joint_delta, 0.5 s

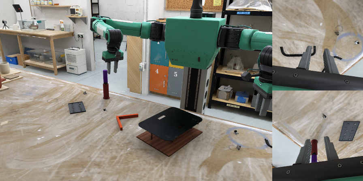R joints 104 60 -103 116 -85 97 -8, 492 -329 269, -10 -17 -98, 89 -46 -1, 30. L joints 97 66 -96 95 -87 90 -33, 586 440 263, -1 0 -100, -89 -46 1, 27. Torso joints 651. Base. Camera 1474 408 650, -80 -47 -38, -51 86 1

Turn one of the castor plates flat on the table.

R432506462418505447767500 L441545486443470435754500 T503 B500500500
